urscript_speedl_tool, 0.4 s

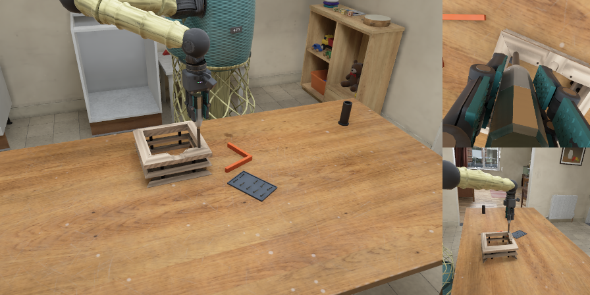R -69 569 1101, 1 100 -1, -90 1 -43, 31. Base. Camera 816, 1 54 84, 100 -1 0

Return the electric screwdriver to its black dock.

speedl(in_tool([0.001, 0.001, -0.034, 0.00, 0.00, 0.00]), a=5)
rq_move(254)
set_base([0.000, 0.000, 0.000])
